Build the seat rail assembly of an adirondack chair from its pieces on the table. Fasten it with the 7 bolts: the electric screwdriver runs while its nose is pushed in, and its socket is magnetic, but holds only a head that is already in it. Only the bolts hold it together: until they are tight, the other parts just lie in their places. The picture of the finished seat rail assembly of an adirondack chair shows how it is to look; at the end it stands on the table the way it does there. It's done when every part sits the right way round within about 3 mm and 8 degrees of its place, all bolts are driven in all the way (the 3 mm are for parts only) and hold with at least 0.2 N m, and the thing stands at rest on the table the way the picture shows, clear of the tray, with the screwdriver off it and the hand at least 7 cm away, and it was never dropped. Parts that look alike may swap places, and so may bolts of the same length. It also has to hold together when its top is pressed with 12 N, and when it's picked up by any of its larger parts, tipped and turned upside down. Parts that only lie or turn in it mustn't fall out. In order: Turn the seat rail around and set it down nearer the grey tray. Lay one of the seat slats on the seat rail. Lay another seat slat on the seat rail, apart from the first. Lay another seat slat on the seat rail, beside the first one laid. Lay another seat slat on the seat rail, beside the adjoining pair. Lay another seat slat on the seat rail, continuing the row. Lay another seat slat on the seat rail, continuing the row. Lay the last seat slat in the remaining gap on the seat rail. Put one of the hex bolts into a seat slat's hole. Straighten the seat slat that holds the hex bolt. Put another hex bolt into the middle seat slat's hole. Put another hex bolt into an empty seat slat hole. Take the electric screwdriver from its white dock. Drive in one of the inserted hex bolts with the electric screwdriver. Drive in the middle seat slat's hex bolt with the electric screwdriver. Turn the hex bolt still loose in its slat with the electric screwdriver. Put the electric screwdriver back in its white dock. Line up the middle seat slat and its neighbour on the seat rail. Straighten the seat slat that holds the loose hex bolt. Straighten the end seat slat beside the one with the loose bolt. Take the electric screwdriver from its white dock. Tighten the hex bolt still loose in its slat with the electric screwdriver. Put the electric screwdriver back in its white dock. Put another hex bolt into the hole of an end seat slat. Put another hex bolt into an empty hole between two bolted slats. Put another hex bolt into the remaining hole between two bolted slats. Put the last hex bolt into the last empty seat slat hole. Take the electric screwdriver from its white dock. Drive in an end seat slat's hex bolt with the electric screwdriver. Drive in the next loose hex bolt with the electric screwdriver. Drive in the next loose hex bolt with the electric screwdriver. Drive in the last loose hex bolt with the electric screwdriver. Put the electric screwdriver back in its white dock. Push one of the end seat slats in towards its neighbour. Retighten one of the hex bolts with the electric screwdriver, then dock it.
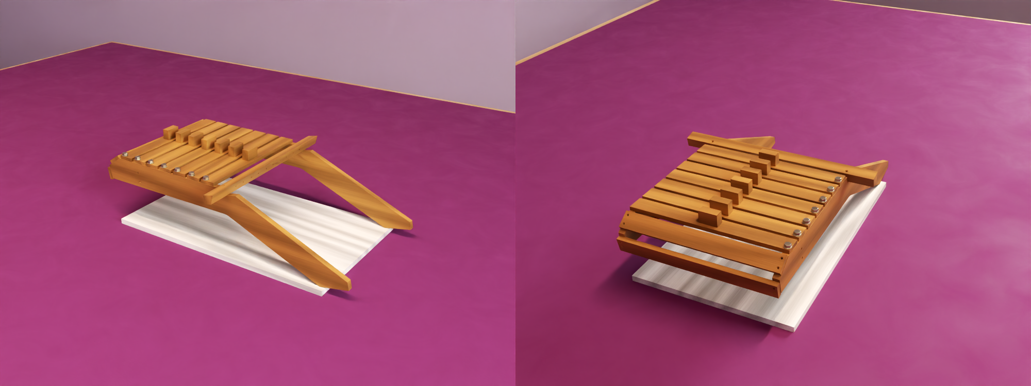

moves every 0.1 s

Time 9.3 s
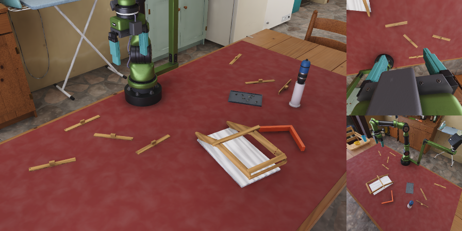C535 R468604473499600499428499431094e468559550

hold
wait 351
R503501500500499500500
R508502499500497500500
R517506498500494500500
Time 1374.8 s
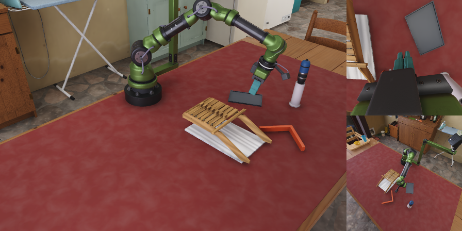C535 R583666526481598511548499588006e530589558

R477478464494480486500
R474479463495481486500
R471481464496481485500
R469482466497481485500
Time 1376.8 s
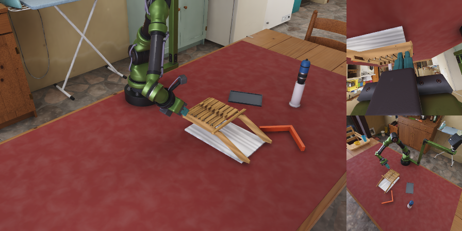C535 R513666490548572551429498570006e489572517

hold
R500500500500500500500
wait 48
R501501500
R504502501
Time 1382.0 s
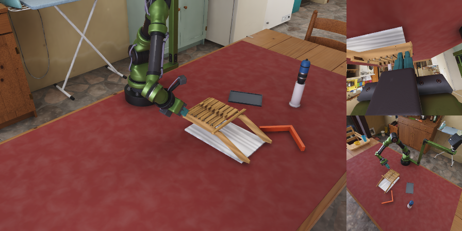C535 R513667490548571551428498570006e489572517

R506502503500500499500
R506502504
R505503504
R503503504
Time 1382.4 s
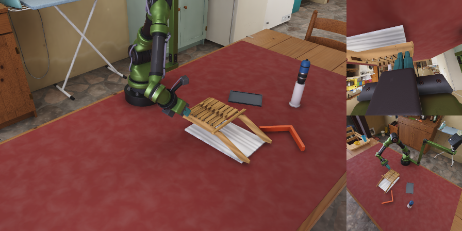C535 R515668492549571551428499569006e490572518

R502502503
R501501501
R500501500
hold
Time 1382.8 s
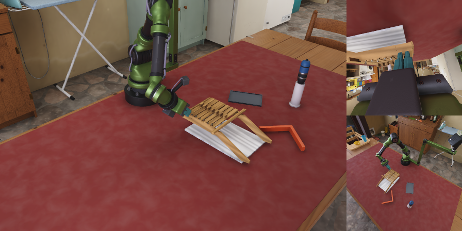C535 R515668492549571551428499570006e491572518

hold
hold
hold
hold
hold
hold
hold
hold
hold
hold
hold
hold
hold
hold
hold
hold
hold
R500500501
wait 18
R500501500
R500503499
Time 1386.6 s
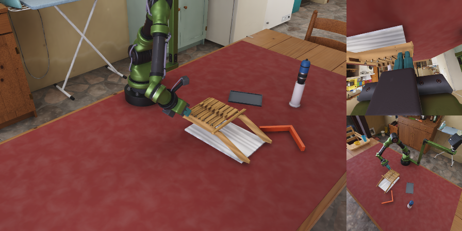C535 R515668493549571551428499570006e491572518

hold
hold
hold
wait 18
R500501501
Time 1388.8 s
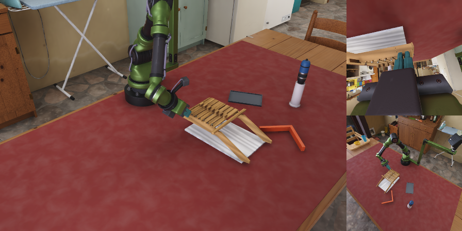C535 R515669492549571551428499570006e491573517

R499501502
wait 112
R500500500500500500514
R500500500500500500504
hold
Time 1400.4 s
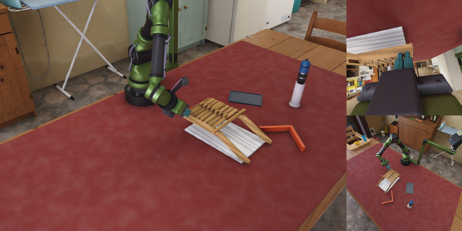C535 R515669493549571551428499570006e491573517

R499498500
R499495499
R498493497
R499489497499498501500
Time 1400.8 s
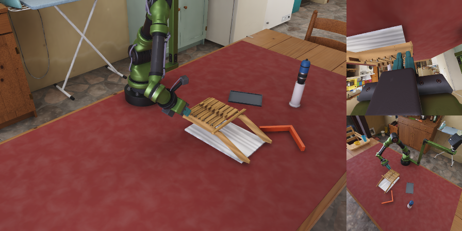C535 R515668493549571551428499569010e490572518

R502483499498495502500
R510478504496491503500
R518474509494486505500
R527472514492481506540
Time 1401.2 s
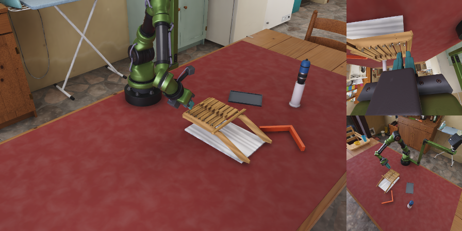C535 R518659494538576552420499560010e489568525

R534472518490478506540
R537473520489477505540
R537474519489477504540
R537475518488477503540
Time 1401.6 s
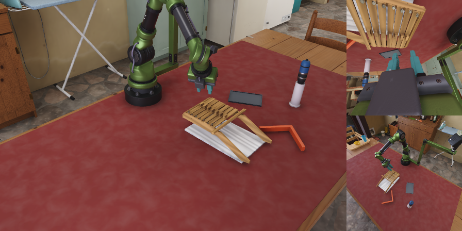C535 R532648500517585549406499534031e491565535

R538477519488477502500
R539479518488477501500
R541480516488478500500
R543481515487478499500
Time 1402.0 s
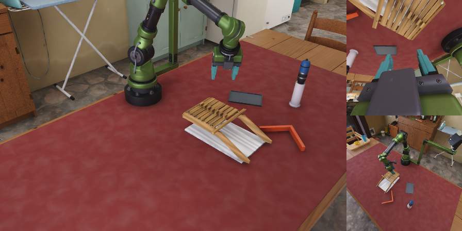C535 R551637509499594533400500497064e495565540

R544483517488477498500
R544484517488477497500
R542484517488477496500
R543485517489477495500
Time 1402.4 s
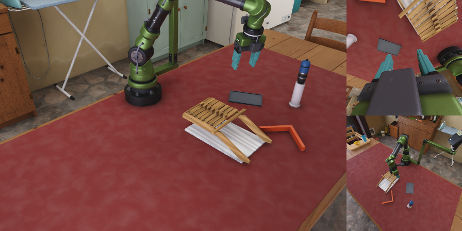C535 R569630516494599514407499463064e504569543

R545487517489477494500
R547490517489477493500
R548492519490477492500
R550495519491477491500
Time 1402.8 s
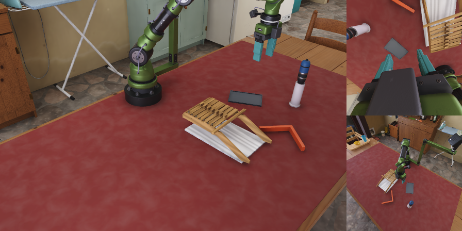C535 R589625523501600497425499434064e514574545

R552499519492477490500
R552503519493477489500
R551506519493476488500
R549511519494476488500
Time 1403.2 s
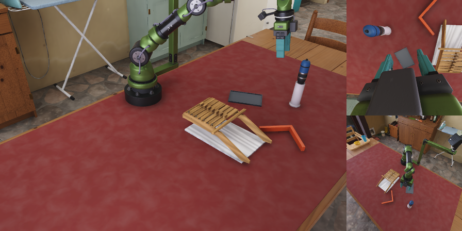C535 R611625532518598489451499413064e525584548

R546519519496477488500
R541525517497478488500
R535526513498481489500
R527522509499485491500
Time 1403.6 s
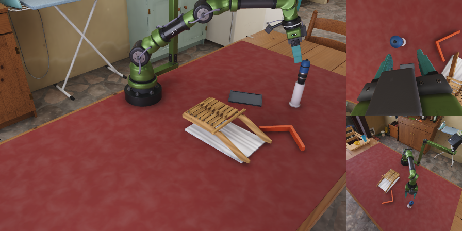C535 R628635539536593493481500402064e531591549

R518515506499490493500
R510508504500494496500
hold
hold
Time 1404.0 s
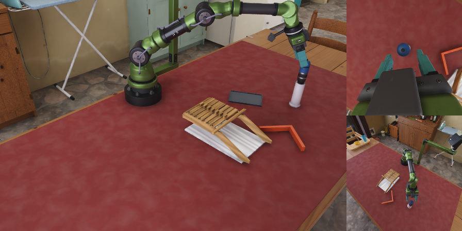C535 R633639541542591496492500400064e532592548

hold
hold
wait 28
R500501500
R502505499
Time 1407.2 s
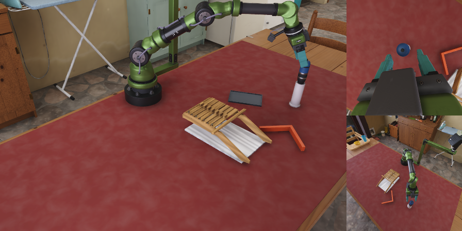C535 R634639541543590496491500400064e532592548

R504509499
R507516499
R510522498
R511523498
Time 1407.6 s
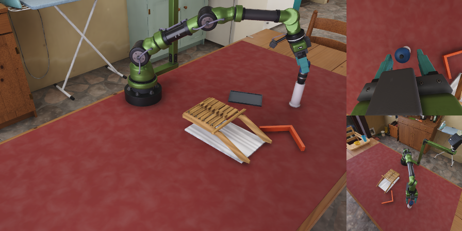C535 R637646540542591496491500400064e534597547

R510519499
R508514500
R506511499
R503507499
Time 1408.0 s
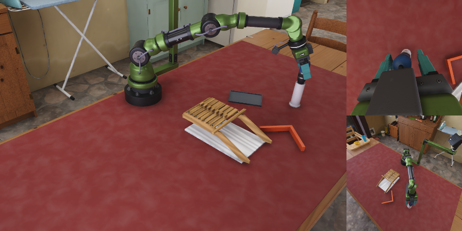C535 R640652540542591496491500400064e538603547

R501502500
hold
R500500500500500500460
R500500500500500500460
R500500500500500500460
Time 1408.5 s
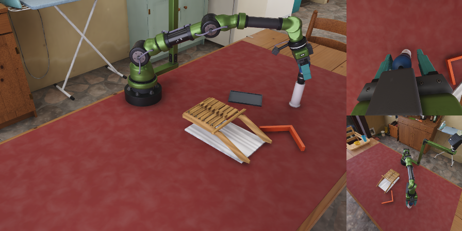C535 R640652540543590496491500400062e538604547

hold
R500500500500500500460
R500500500500500500460
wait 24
R500498500
R500494500
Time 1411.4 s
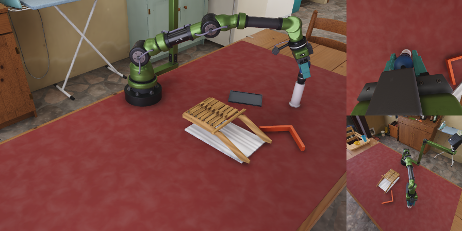C535 R640652540543590496492500400040e538604547

R500486500
R499478500499500498500
R496470501499500496500
R494465502500500494500
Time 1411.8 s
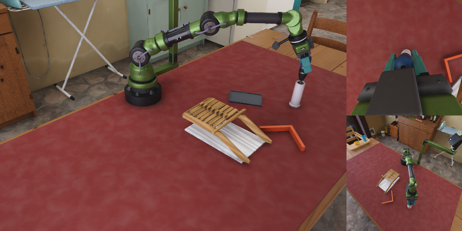C535 R639644540545589496491499400040e536600548

R492464502500500493500
R491465502499500493500
R491465502499500494500
R493468502500500495500
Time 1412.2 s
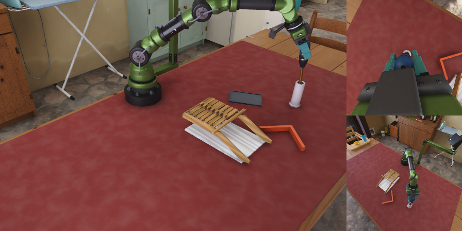C535 R636629541553584495491499400040e528587548

R495476500500500497500
R498485499500500498500
hold
R500497500
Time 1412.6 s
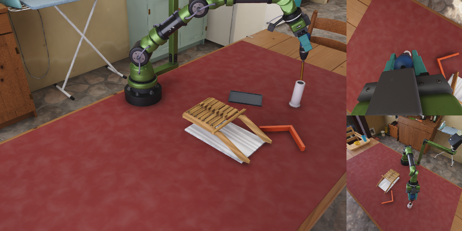C535 R635623541556583495491500400040e525584548

hold
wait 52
R497498498
R493496495500501500500
R486494489500503501500
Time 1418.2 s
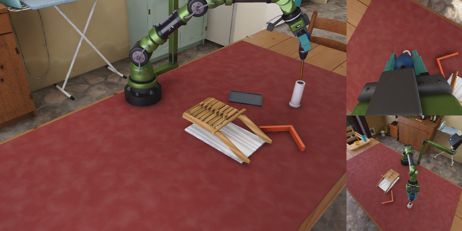C535 R633622540556583495491500400040e524583548

R478493483500505501500
R470491477500507502500
R464490472500508502500
R461491468500509502500
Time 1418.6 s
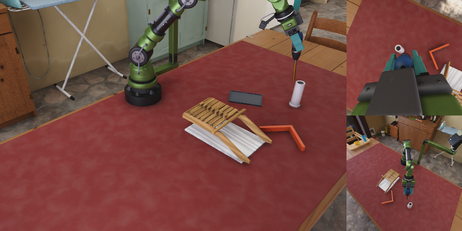C535 R621619531554584490482499402040e513574546

R460494467500509502500
R459496466500509503500
R459496465500509503500
R459497466500509503500
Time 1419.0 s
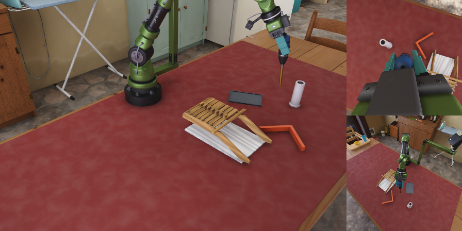C535 R606617518550585484470499404040e500566545

R459499468500509502500
R459500468501508502500
R458500468501508502500
R458502467501509503500
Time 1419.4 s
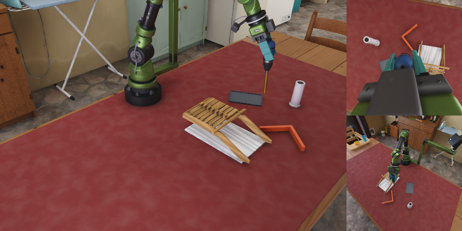C535 R586617503544587478457499410040e489562546

R459503466500509503500
R459504466500509502500
R459503467501509502500
R460505468501509502500
